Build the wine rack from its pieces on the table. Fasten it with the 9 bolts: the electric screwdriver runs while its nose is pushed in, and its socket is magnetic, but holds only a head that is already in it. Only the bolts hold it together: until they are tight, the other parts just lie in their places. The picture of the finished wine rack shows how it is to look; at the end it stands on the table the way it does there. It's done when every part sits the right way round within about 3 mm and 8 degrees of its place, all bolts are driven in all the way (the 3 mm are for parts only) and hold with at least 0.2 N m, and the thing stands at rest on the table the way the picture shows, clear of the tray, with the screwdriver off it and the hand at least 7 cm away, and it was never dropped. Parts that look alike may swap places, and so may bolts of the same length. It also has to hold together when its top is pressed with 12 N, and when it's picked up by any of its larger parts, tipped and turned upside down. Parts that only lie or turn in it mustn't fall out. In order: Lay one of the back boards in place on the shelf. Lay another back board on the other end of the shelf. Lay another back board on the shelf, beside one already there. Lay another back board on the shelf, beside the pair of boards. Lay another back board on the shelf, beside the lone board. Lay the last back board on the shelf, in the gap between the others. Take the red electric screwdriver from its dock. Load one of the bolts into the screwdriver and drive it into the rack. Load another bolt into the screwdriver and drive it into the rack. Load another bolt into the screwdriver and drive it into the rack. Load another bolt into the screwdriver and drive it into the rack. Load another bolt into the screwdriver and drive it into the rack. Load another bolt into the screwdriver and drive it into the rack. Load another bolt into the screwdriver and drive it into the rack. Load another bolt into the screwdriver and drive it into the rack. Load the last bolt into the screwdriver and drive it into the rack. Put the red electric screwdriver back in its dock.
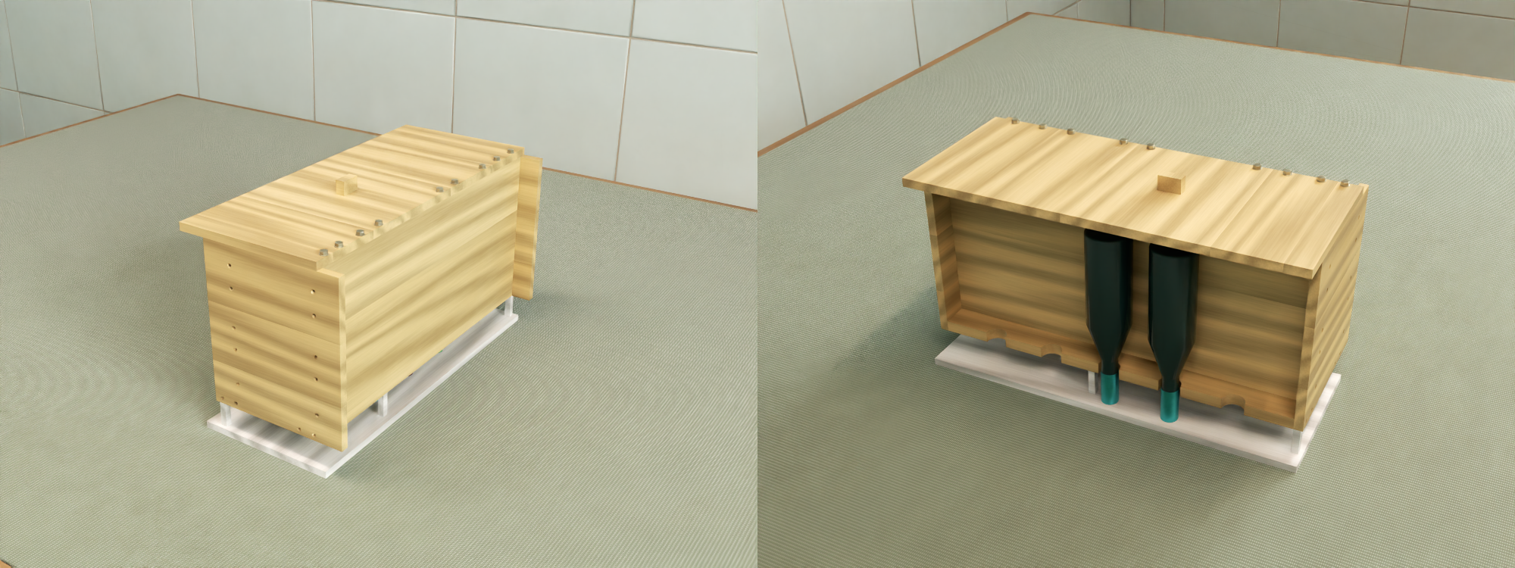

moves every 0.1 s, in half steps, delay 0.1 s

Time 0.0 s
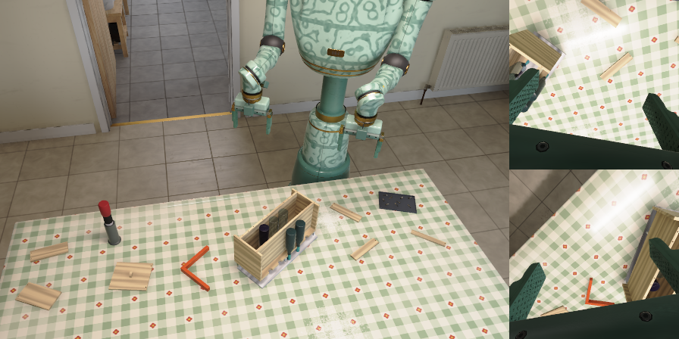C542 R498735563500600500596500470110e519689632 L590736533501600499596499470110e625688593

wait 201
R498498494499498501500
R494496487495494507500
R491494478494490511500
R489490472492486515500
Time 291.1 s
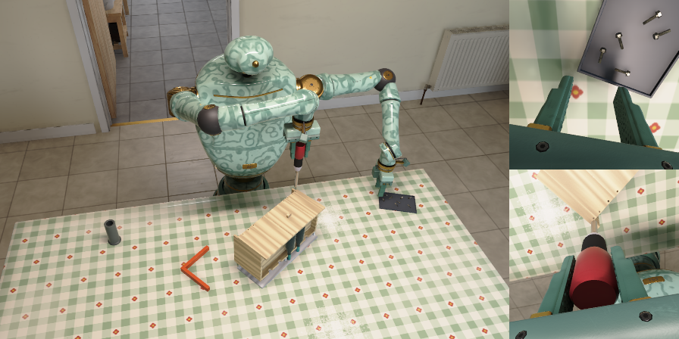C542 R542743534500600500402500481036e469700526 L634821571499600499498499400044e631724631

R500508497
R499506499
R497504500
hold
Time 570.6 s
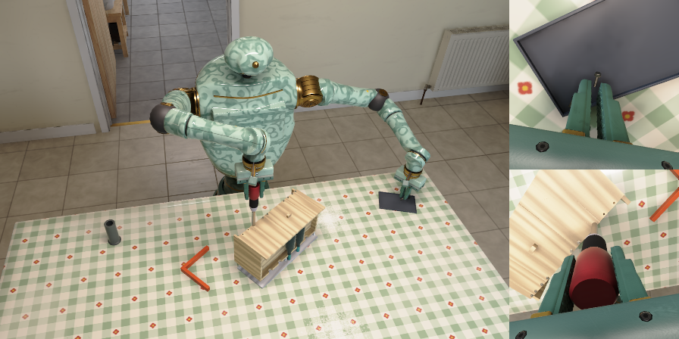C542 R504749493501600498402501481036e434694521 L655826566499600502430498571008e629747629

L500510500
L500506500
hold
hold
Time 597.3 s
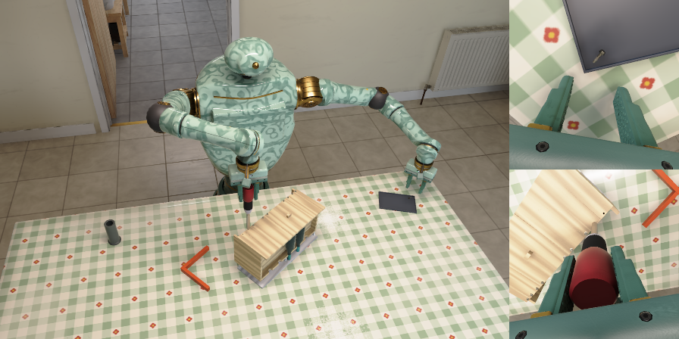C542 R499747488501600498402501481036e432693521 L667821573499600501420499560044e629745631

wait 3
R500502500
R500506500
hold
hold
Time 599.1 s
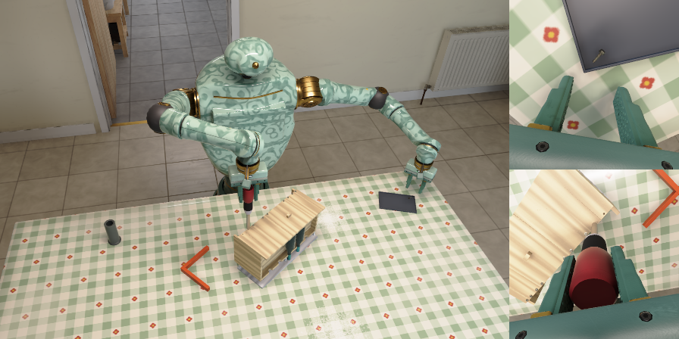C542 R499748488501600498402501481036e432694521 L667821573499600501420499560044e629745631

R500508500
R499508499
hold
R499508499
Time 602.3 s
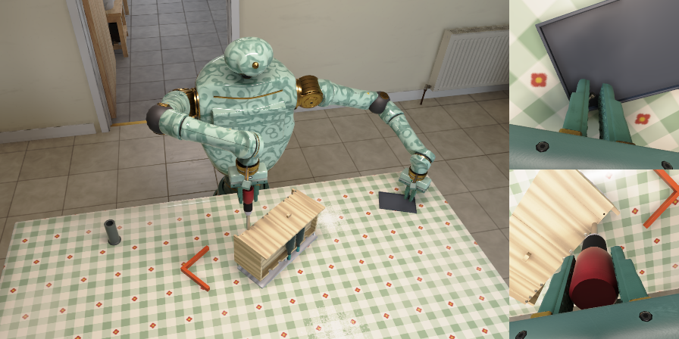C542 R499749488501600498402501481036e431695521 L661827565499600501423498564012e629747626

R500510500
L500500500
hold
hold
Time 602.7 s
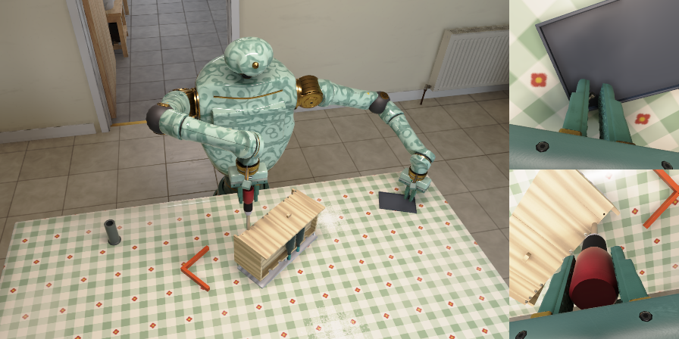C542 R499749488501600497402501481036e431695521 L661827565499600501423498564012e629747626

L500500500500500500488
hold
hold
hold
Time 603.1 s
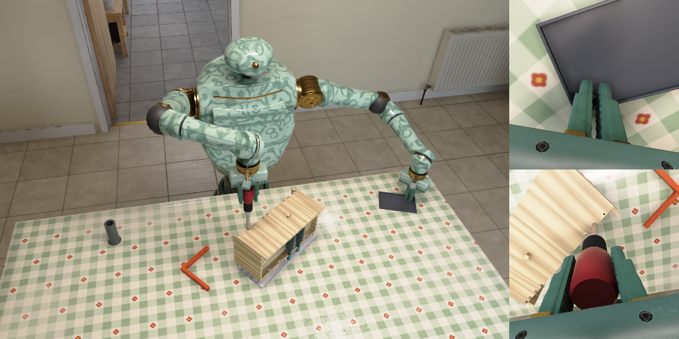C542 R499749488501600498402501481036e431695521 L661827565499600501423498564006e629747626

R499510499 L497496497
L495490494
L491488490
L488492484
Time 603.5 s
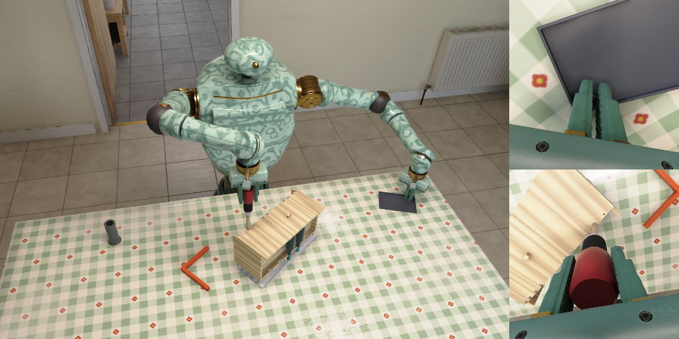C542 R499749488501600498402501480036e431695521 L659826564499600501423498564006e629746625

L487500482
L489506488
L495508494
hold
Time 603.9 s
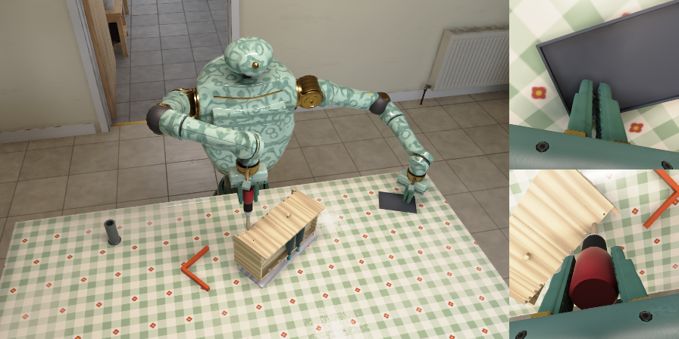C542 R499749488501600498402501481036e431695521 L658827562498600501423498564006e629748624

L499502499500500500514
L499500499500500500509
hold
hold
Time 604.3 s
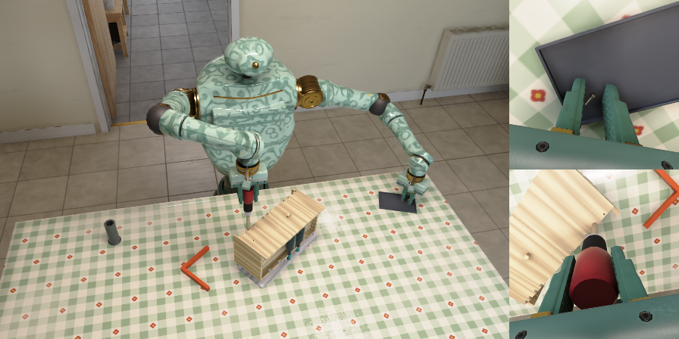C542 R499749488501600498402501481036e431695521 L658827562498600501423498564020e629748624

hold
hold
L500500500500500500505
hold
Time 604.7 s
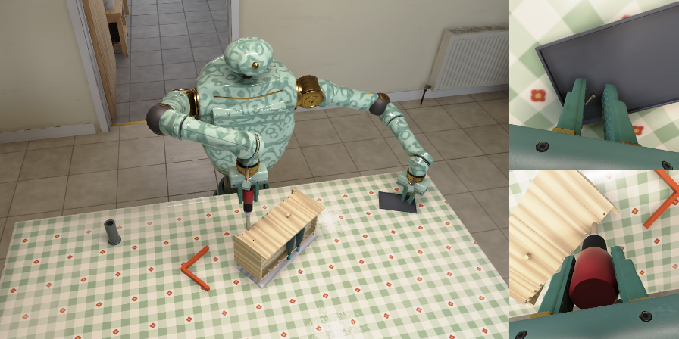C542 R499749488501600498402501481036e431695521 L658827562498600501423498564015e629748624

L500492500
L503480500
L509472508500500500520
L520474525e502476517
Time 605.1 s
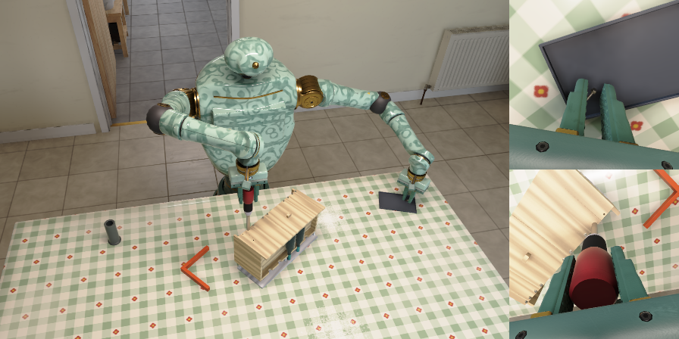C542 R499749488501600498402501481036e431695521 L659823562498600501423498564015e630745625

L526482536500500500529
L525488531
L517494519
hold
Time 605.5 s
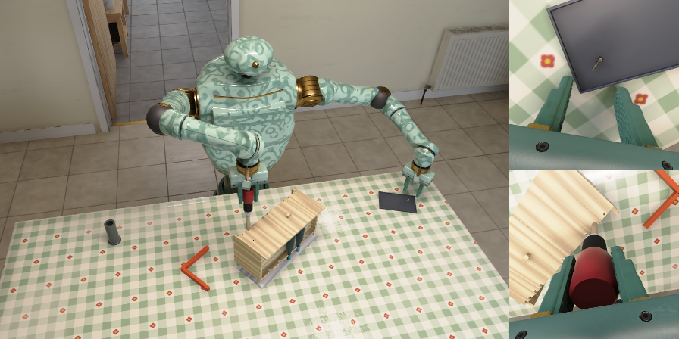C542 R499749488501600498402501481036e431695521 L664821568498600500423498564044e630743628

L500500503
hold
hold
hold
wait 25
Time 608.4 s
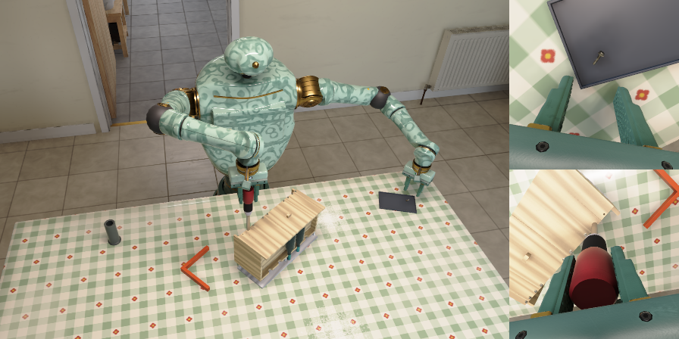C542 R499749488501600498402501481036e431695521 L664821569498600501423498564044e630743628

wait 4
L499498499500500500483
L496502493500514500500
L491510487500534500483
L490514482500544500500
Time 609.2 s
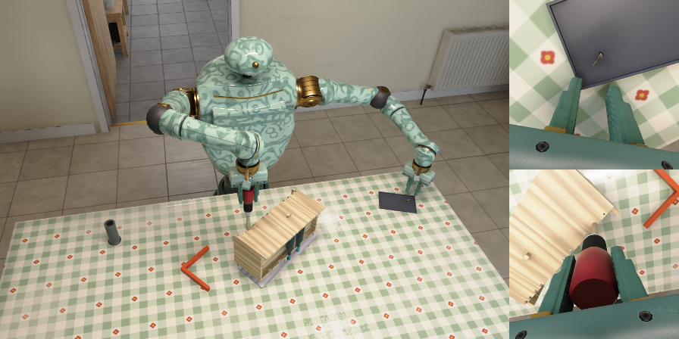C542 R499749488501600498402501481036e431695521 L663822568499600501432498573010e630742627

L490516482500546500500
L494516487500534500500
L498514491500516500500
L499514496
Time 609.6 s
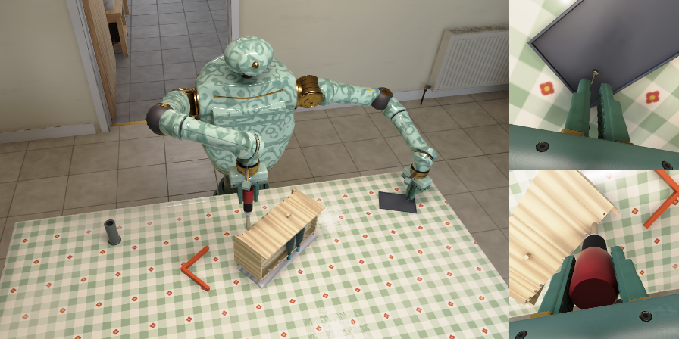C542 R499749488501600498402501481036e431695521 L661825566499600501451498587010e630743624

L499514499
L497510500
L499504499499500499500
hold
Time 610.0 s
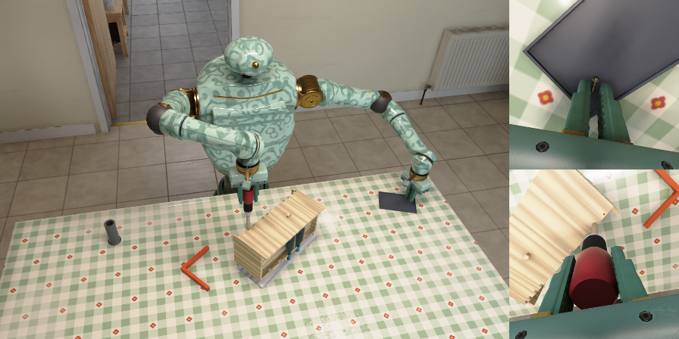C542 R499749488501600498402501481036e431695521 L661827565499600501451499587009e630745624

hold
hold
L500500500500500500490
hold
hold
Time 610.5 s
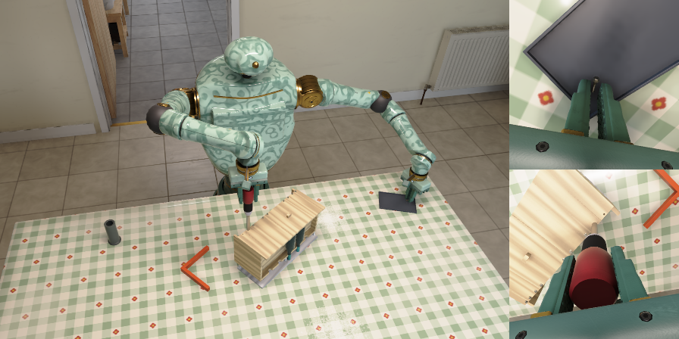C542 R499749488501600498402501481036e431695521 L661827565499600501451499587002e630745624

hold
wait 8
R500494500 L499486501
R503474503 L497468500500502503500
R519456515 L480452483498504513500
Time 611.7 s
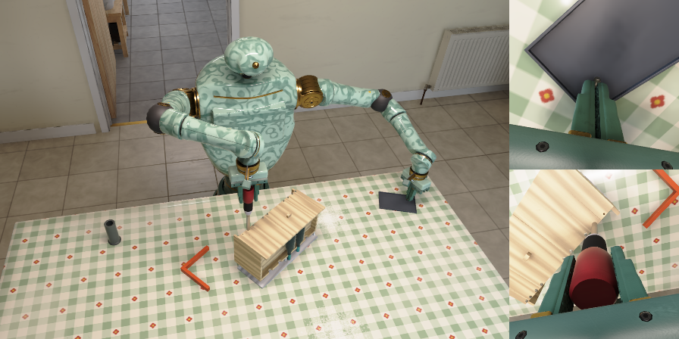C542 R499747488501600498402500481036e432693521 L661824565499600501452499587002e631742624

R540436534 L456442462496504520500
R558432545 L439444449496506525500
R566434548 L434450443494506527500
R568436552 L429452437493506528500
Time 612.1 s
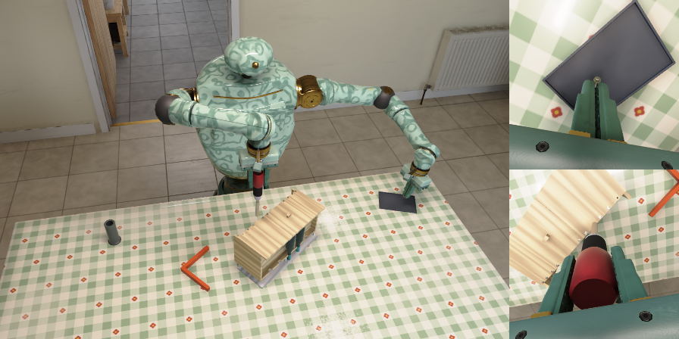C542 R511734496501600498402500481036e442686525 L649812555483598498456494589002e631740621

R566436554 L427450436493506528500
R562440552 L429448435493506528500
R558446548 L429450432493506528500
R539466532 L423452431491504526500
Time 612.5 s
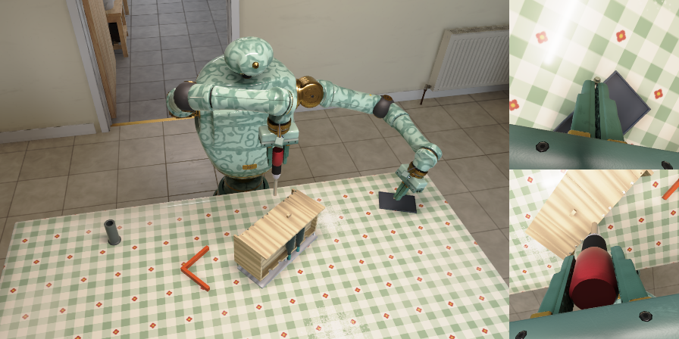C542 R525721507501600498402500481036e455680532 L634801542463593495461490592002e630747613

R520488517 L419452433491504526500
R505500506 L416448441491506526500e490530455
R500500503 L415442449491506526500
L414446454491504526500
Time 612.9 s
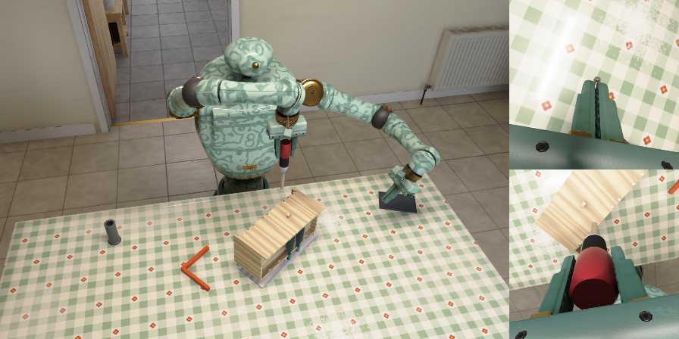C542 R527720509501600498402500481036e458680534 L614788528444582491468488594002e628753604

R500496503 L411452456491504526500
L410456462491504526500
L410454465491504526500e479536470
L410452467488504526500
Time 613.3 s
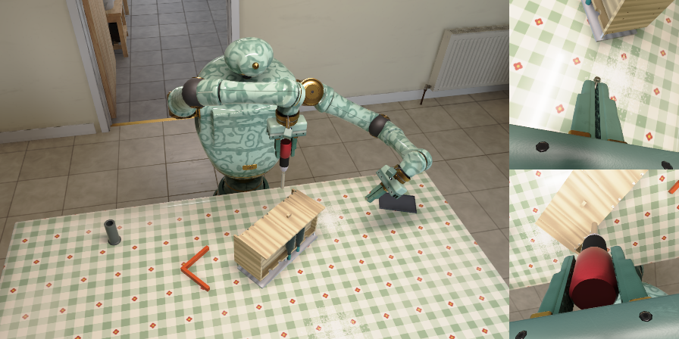C542 R527720509501600498402500481036e458680534 L597779521431571489473488595002e624758596

L408450472488504526500
L405450474490504528500
L401452478491502526500e460548466
L399452485490502525500
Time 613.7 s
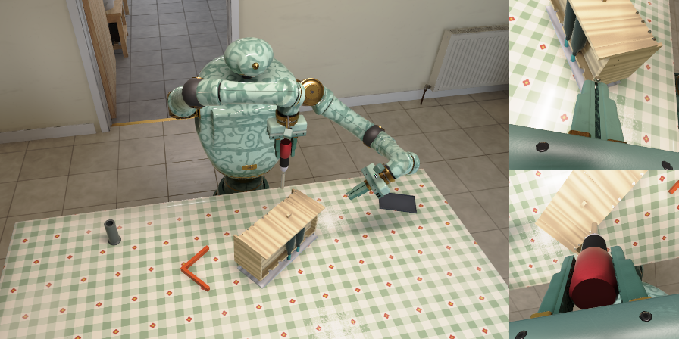C542 R528720509501600498402500481036e458680534 L577768515418556487477489597002e618767590

L397450492488502526500
L398450494488502526500e447552470
L401448491488502526500
L400450490488502526500
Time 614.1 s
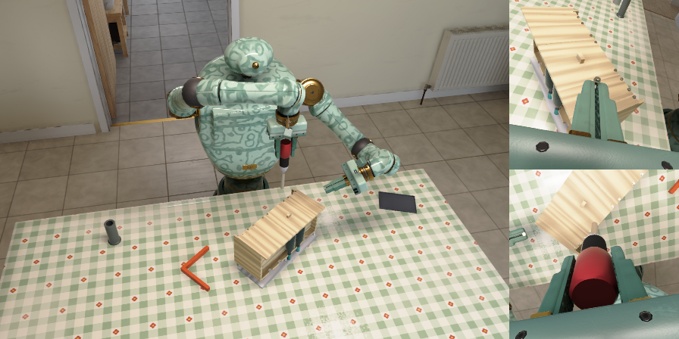C542 R527720509501600498402500481036e458680534 L553756513408536484481494598002e607778583

L397454489488502526500e427544463
L404478491488502526500
L414508490488502526500
L435532490490502525500
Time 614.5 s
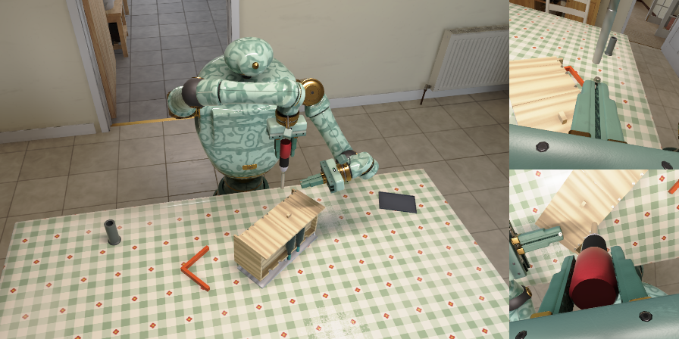C542 R527720509501600498402500481036e458680534 L534754511403517484484498599002e591788579

L454544490492500521500
L465532494493500514500e454530514
L469510495497500508500
L480498496
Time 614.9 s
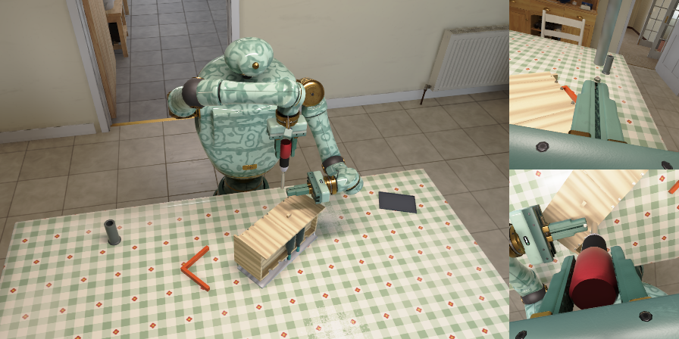C542 R527720509501600498402500481036e458680534 L527759510402507484484500599002e581794582

hold
hold
hold
hold
hold
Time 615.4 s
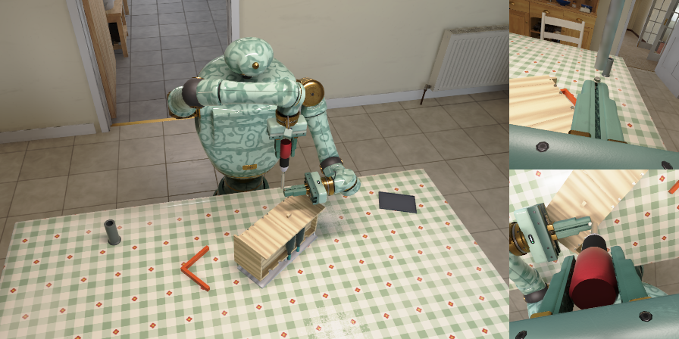C542 R527720509501600498402501481036e458680534 L526759510402507484484500599002e581794581

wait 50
L493498501
L485496498
L486492496
L494488500
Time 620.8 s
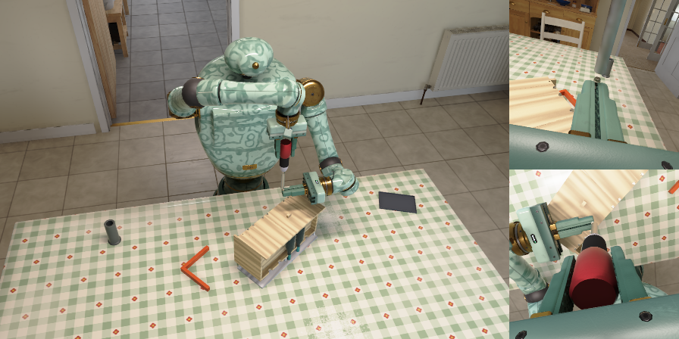C542 R527720509501600498402501481036e458680534 L524758509402507484484500599002e580794580

L498488504
L500488503
L500488503
L499488501
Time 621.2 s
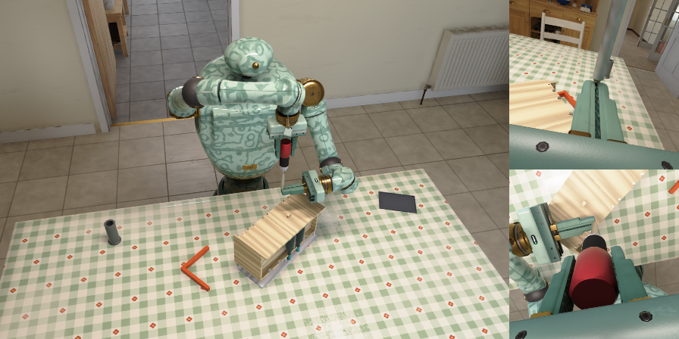C542 R527719509501600498402501481036e458679534 L524756509402507484484500599002e580793579

L499488501
L501488501
L501490501
L500490500
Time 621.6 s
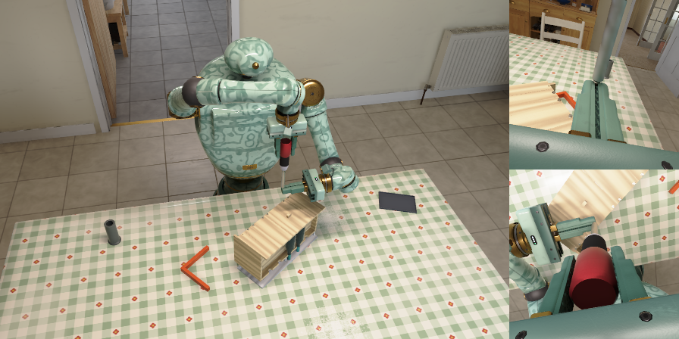C542 R527719509502600498402501481036e458679534 L524755509402508484484500599002e580793579

L500490500
hold
hold
hold
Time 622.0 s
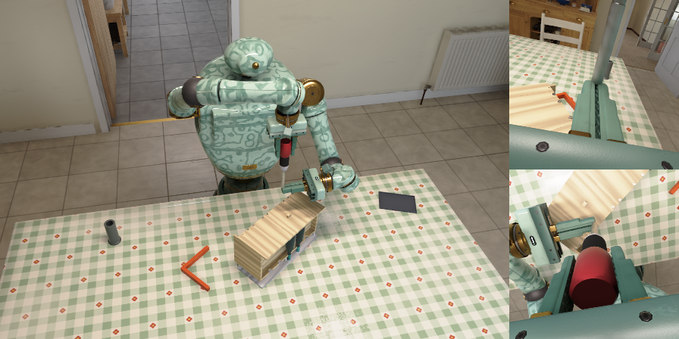C542 R527719509501600497402501481036e458679534 L524754509402507484484500599002e580793578

hold
hold
hold
L499498501
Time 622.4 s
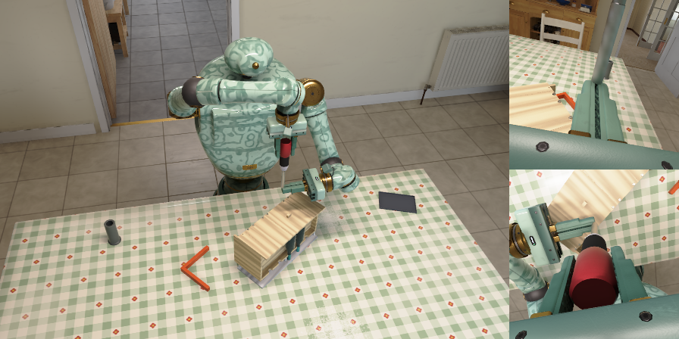C542 R527719509501600497402501481036e458679534 L524754509402507484484500599002e580793578

L500506503
L500510503499500501514
L500506503499500501511
L499502501
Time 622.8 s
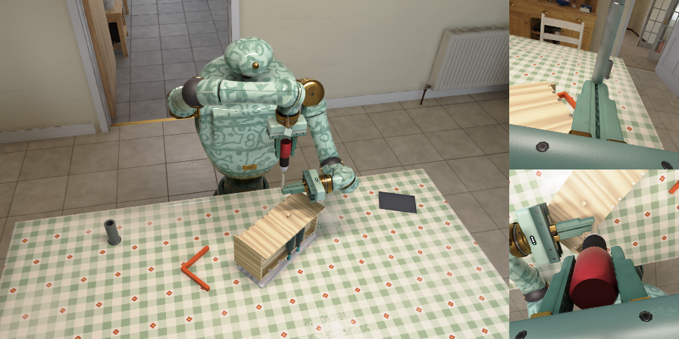C542 R527720509501600498402501481036e458680534 L524756509402507484484501599013e580793579

hold
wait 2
L507500502
L521502506
R490502495 L531504508
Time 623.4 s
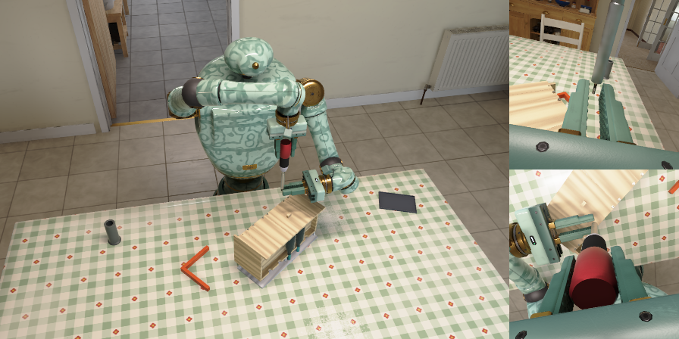C542 R527720509501600498402501481036e458680534 L525756510401507484484501599013e582793580

R474510480 L531504508
R454520463 L532498506500500500515
R435528453 L538488509e518494505
R425532449 L549478513500500500533
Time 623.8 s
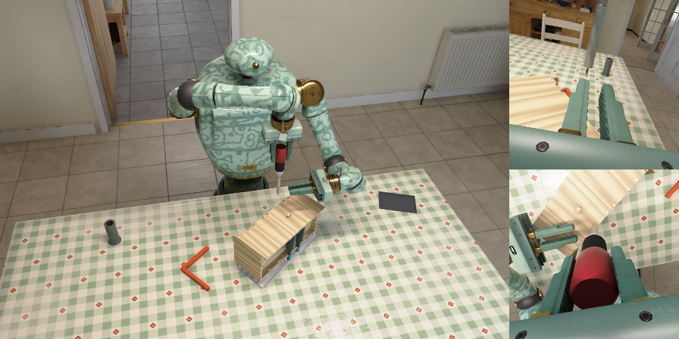C542 R521724504501600498402501481036e449682530 L533756511402507484484500599028e586792582

R425534446 L560472514
R430534445 L562472512500500500510
R430536445 L550476512
R432538450 L532484509
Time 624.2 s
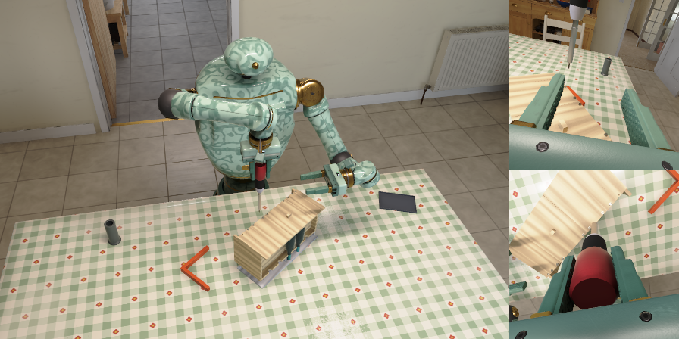C542 R505732492501600498402501481036e436686525 L545751513402507484484500599061e593788583

R446538460 L514492504
R466534474
R485526489
R497514500
